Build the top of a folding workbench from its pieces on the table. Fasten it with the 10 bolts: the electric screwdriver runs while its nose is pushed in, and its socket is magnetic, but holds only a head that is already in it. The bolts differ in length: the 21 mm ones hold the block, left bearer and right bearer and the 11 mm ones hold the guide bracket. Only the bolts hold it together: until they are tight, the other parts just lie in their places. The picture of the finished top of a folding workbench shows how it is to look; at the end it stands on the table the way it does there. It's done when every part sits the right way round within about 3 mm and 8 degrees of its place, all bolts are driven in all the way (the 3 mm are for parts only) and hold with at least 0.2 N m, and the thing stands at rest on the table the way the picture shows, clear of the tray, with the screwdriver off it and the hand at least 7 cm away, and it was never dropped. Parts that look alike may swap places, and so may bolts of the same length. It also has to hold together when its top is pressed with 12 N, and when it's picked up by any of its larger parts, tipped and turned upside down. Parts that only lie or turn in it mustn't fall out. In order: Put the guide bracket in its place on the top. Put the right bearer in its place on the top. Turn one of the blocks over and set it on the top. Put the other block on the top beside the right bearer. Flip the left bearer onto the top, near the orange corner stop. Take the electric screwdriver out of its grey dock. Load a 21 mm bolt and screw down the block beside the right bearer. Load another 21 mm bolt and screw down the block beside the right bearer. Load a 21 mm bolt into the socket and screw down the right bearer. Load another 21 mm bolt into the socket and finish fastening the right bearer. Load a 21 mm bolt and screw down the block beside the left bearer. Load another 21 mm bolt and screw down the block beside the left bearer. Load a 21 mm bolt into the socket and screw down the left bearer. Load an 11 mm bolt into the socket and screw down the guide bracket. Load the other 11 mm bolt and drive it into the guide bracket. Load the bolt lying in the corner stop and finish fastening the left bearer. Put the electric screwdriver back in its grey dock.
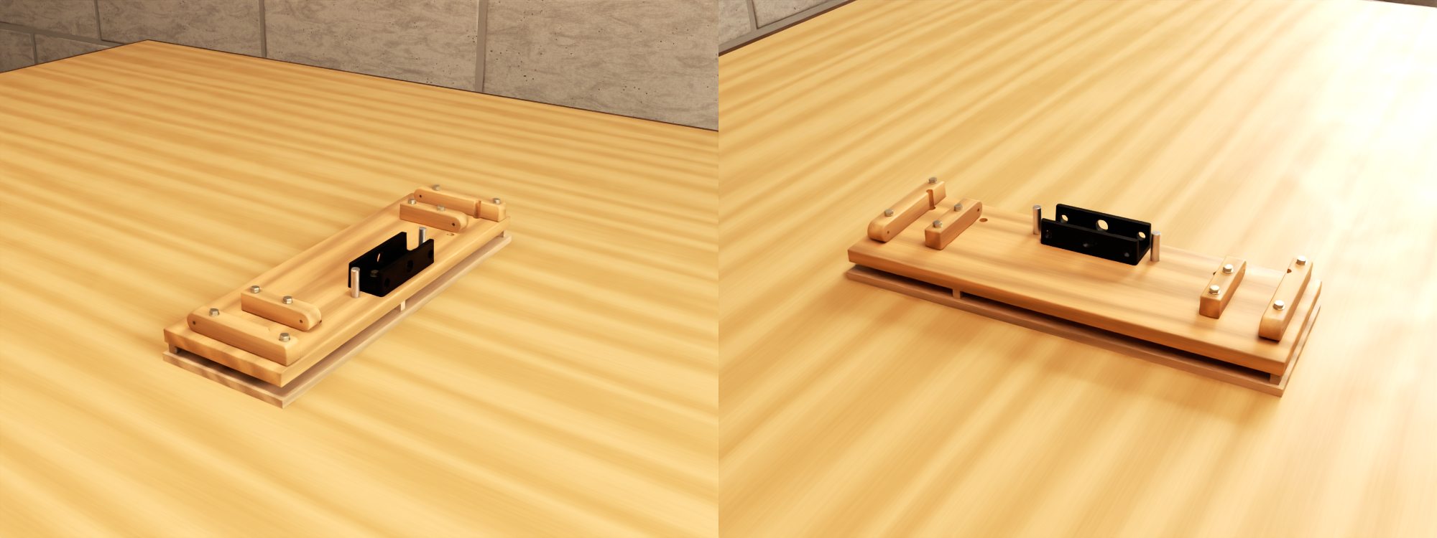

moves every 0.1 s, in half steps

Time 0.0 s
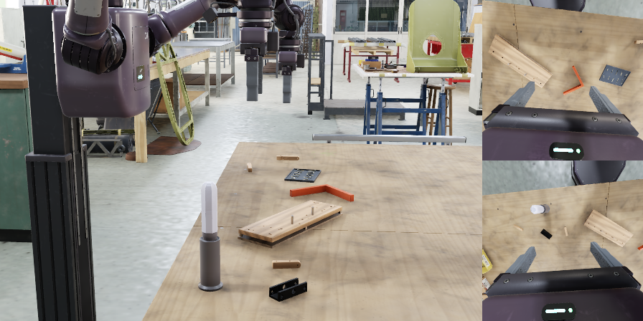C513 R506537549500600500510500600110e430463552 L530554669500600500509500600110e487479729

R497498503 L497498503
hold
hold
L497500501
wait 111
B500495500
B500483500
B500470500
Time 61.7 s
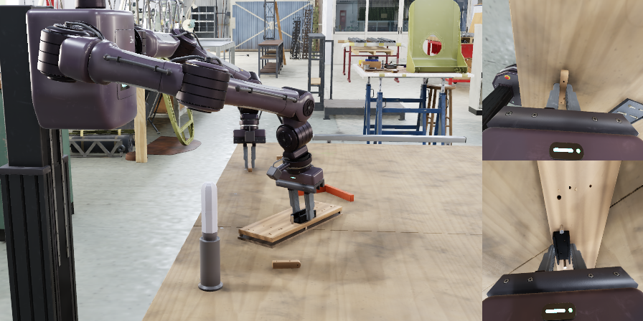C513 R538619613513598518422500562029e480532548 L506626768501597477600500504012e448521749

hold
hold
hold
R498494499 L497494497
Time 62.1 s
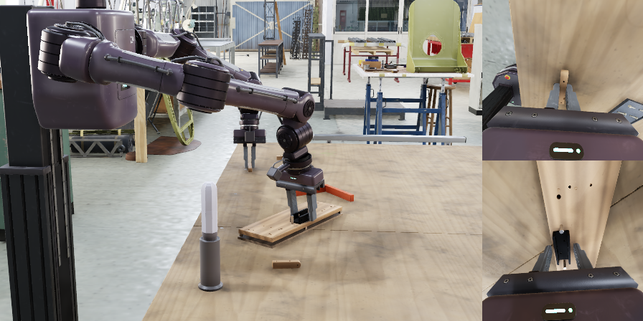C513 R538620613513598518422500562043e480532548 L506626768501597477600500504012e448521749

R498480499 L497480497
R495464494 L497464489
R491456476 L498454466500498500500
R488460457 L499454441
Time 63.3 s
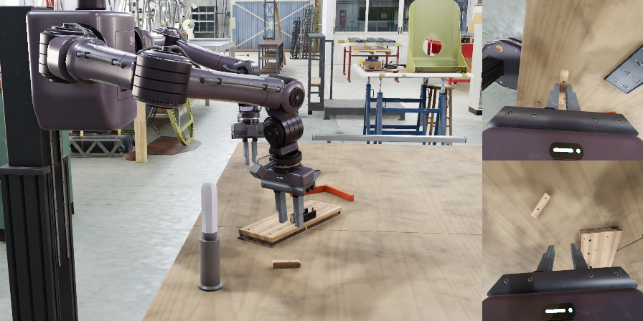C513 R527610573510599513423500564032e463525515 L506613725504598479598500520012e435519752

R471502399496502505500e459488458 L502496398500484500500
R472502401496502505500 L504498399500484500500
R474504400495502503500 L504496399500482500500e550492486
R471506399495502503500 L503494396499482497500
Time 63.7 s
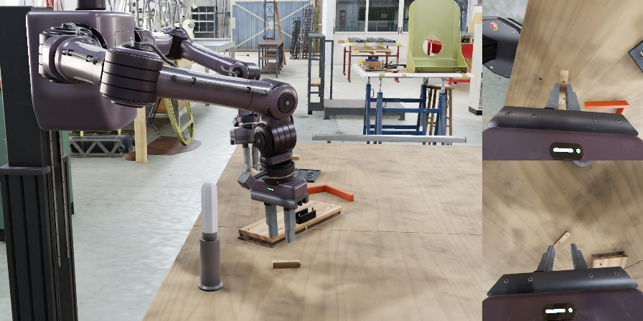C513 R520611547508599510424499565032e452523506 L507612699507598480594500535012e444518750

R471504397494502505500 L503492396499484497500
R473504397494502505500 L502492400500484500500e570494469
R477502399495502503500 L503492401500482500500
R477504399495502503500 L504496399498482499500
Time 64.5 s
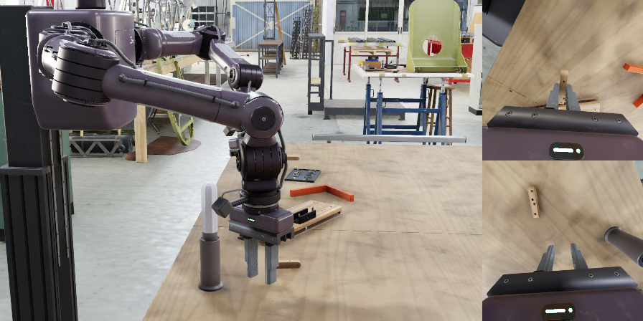C513 R508613502502600503426500567032e436521497 L509610653512598483582500557012e475518730

R469508403 L503494401499482497500e565502418
R473512410497500501500e496500499 L503496403499482497500
R481520427 L502498398498484499500e554506406
R485526447497502501500 L500498398498484499500
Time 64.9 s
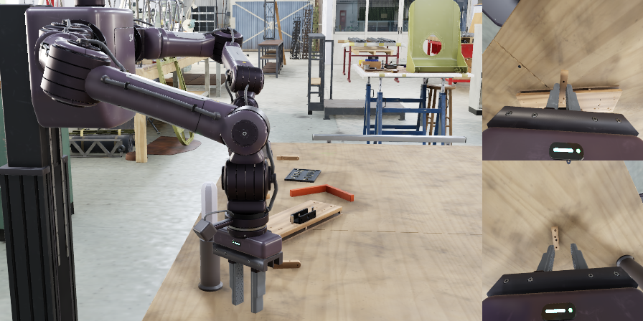C513 R502617482500600501426499567032e434521496 L509610630515597484573500568012e488519711

R495524469 L502492398497484497500
R495524490 L501496402498486499500e529508398
R496510499 L502494400498488499500
L503498403499492497500
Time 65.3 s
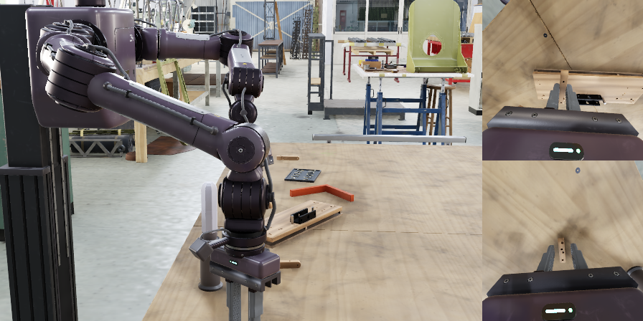C513 R501622477500600500427500568032e435523497 L510609606518597485565500576012e494521688

L501508415499494497500
L501518429e499512420
L502526454
L501530475
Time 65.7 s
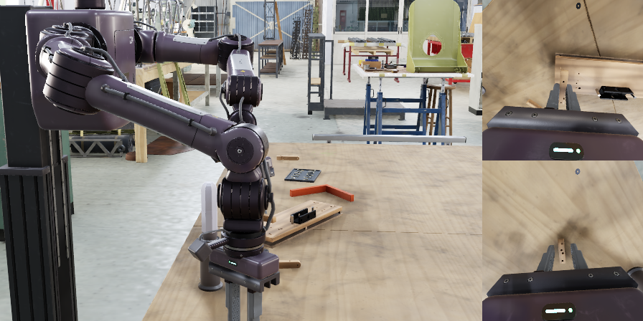C513 R501622477500600500427500568032e434524496 L510613590519597485563499577012e494524671

L498526493
L497518501
hold
hold
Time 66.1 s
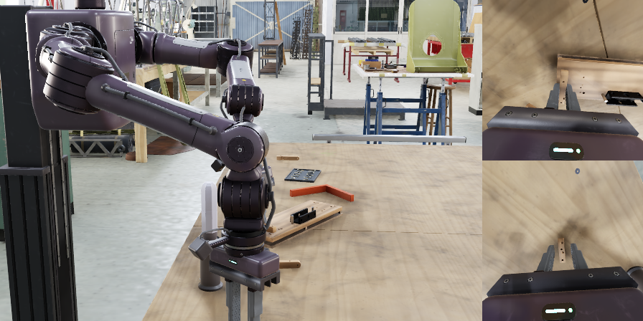C513 R501621478500600500427500568032e434524496 L510618589519597485563500577012e494526670

hold
hold
L499500504
hold
hold
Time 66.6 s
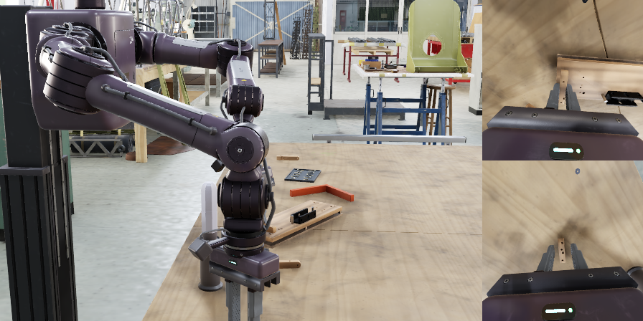C513 R501621477500600500427500568032e435524496 L510618589519597485563500577012e494527670

L497498501
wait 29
R497502501 L499500502499498502500
R497510497498502499500 L500502500501498503500
R497516497 L500504500
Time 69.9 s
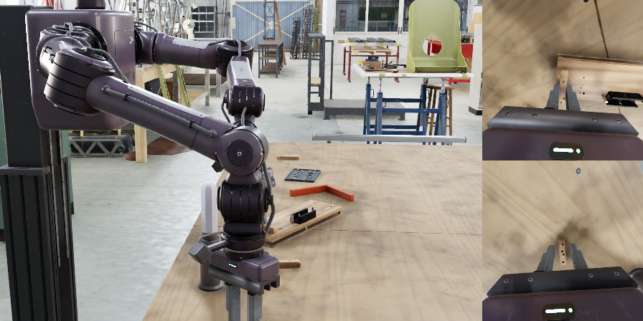C513 R501623477500600500427500569032e435524497 L511618589518597485563500578012e494527669

R496516499500502500500 L500506500
R497512501500502500500 L499506502
R497506501 L497506503
R497502501 L496506505
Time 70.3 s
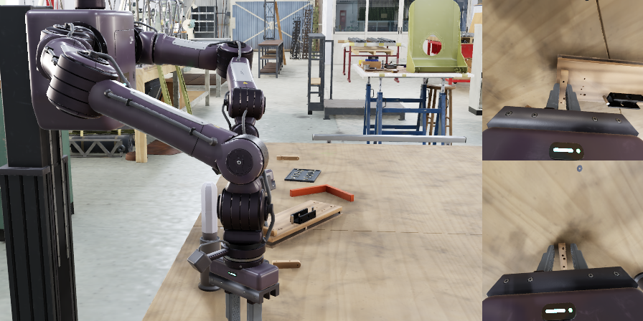C513 R501626476500600500428500569032e436525497 L511620589518597486563500578012e494528669

hold
hold
R499498504500500500468
hold
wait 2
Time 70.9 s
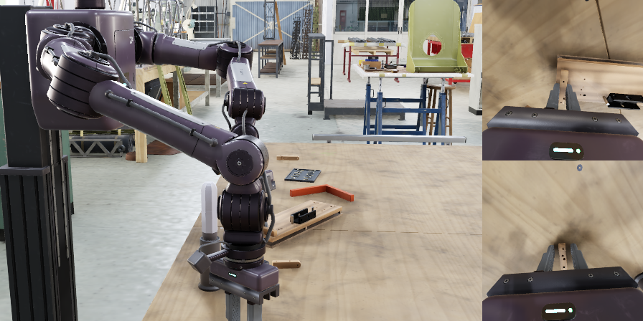C513 R501626477500600500428500569032e436526497 L511620589518597486563500578012e494528669

R497498501
hold
hold
hold
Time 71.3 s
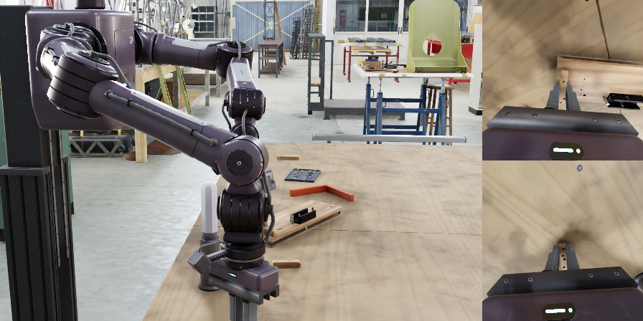C513 R501626476500600500428500569013e436526497 L511620589518597486563500578012e494528669

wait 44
L497504501500500500514
hold
hold
hold
hold
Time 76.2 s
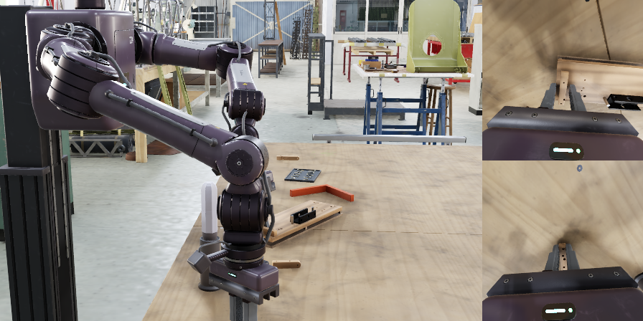C513 R501626477500600500428500569013e436526497 L510620589518597486563500578026e494528669

hold
hold
R499486504 L499492504
R499470504 L499484504
R505454518502498501500e503480499 L497476503498500499500
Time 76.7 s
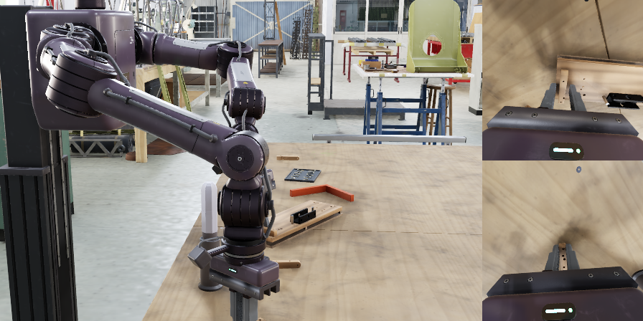C513 R501624477500600500428500569013e435525497 L511619589518597486563500578026e494527669

R512444541504496501500 L495470503496502499500e504484508
R522440563510494501500 L496466505490506499500
R527448582520490502500 L498466508480510498504
R529460590526484504500 L494474513472516496500
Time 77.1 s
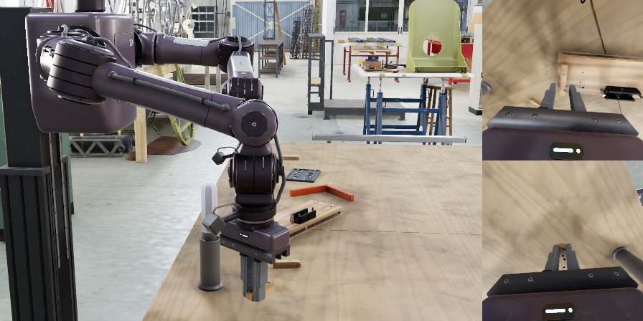C513 R506612489499600508424494565013e437520497 L510612589518595477566506575026e495525677

R534466594530482503500e553486525 L491476514466520494500
R531470595533480502500e554476527 L490476514464520493500
R527468594534480498500e548474527 L491476514463520493500
R517470593534482498500 L491476516463520493500
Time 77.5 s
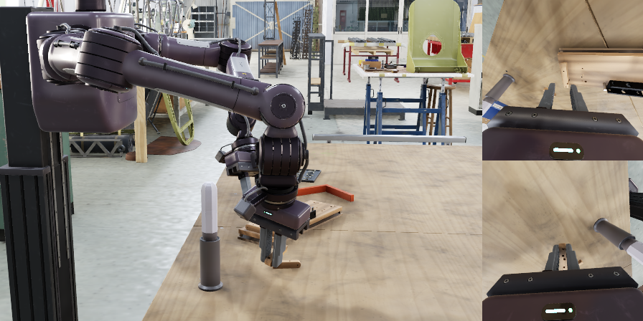C513 R514605510496595532416479550013e446515502 L509607592517585450577521560030e492527700

R508478595534482498500e528498517 L490478518461518490500
R501482599535482496500 L488482519462518488500
R498478600535484494500 L490478520462518488500
R492482602538484493500 L490476518460516486500e455518557
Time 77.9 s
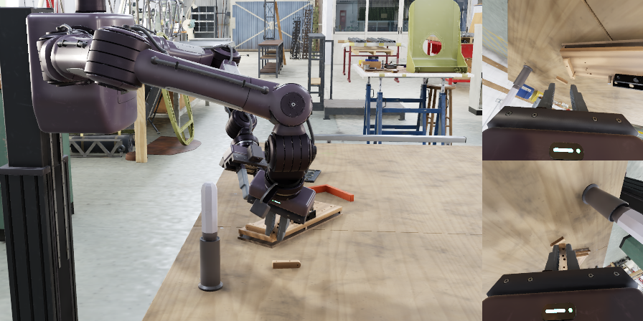C513 R516600531493583555409472531013e449516503 L507602596514565425586529541030e482533719

R485488604538484493500 L488484519460516486500
R481492603536486492500 L490484520460516486500
R478496600534486492500 L492482520460514486500
R473496601535488490500 L490480518463512484500
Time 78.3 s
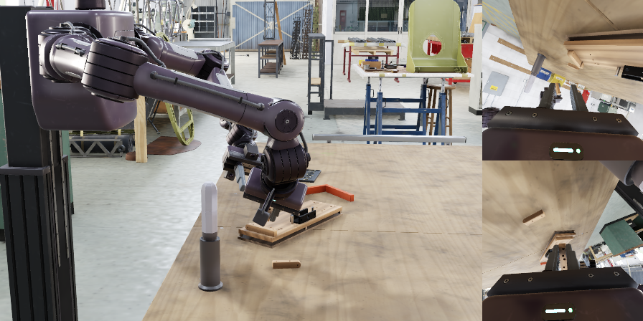C513 R512599554489566574405471512013e448521502 L505598600510538408593529522030e473537728

R468500603537488488500 L488484517467510486500
R465500600533490489500 L489484515470508489500
R464498596528494492500 L490484512474508490500
R468498584519498493500 L490484505478506491500
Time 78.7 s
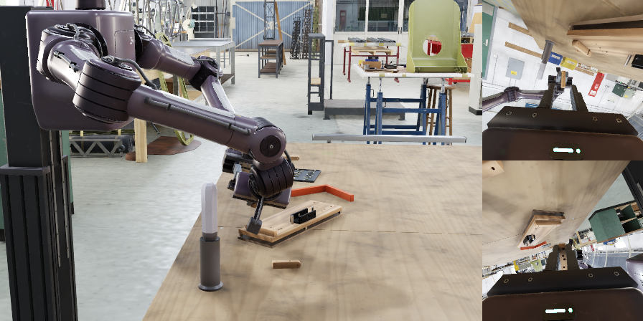C513 R507598574487549586403477499013e444530501 L503595603506518402596524511030e469542731

R474500571512498495500 L492486498483504493500
R482500553 L494488492487502496500
R486498540503500499500 L496492484490500497500
R490498524 L498498480
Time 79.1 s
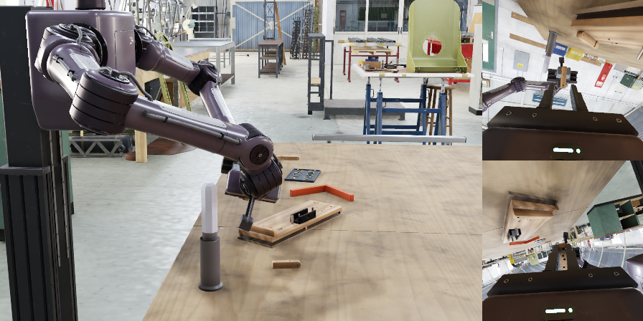C513 R502598588487542590402480495013e443534502 L502592602504505400598521505030e469546729

L499498483498500499500
L499498491
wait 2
L497500501
hold
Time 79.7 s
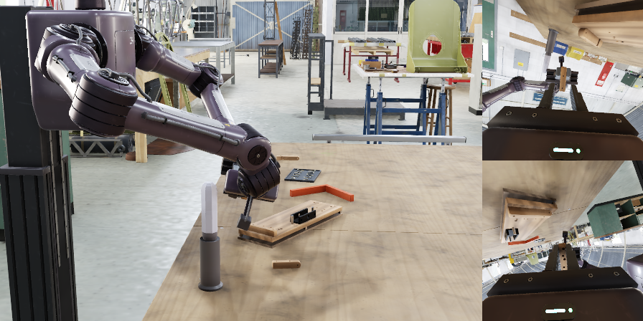C513 R501598590487542590402480495013e443534502 L502592599504504400598520505030e470547727

hold
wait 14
L499498497
L499496489503502499500e514494490
L501496484
